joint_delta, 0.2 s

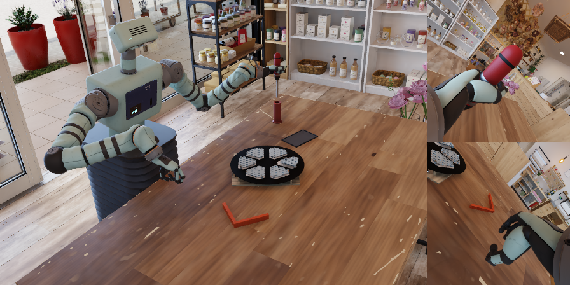R joints 47 75 -30 124 82 -86 72, 504 -259 148, 0 0 -100, 98 18 0, 18, tips 14 18 91, 14 60 92, 5 36 62. L joints 10 37 40 117 25 -62 132, 490 596 280, 100 0 -4, 1 -100 8, 0, tips 29 -53 87, 17 -30 59, 4 -29 58. Torso joints 187. Base. Camera 1436 -1172 1007, -55 68 -48, 80 59 -7

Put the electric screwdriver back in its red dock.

R499500500500500500500501t500500500i500500500m500500500 L489478494500479526491500t499498499i502490488m501490489
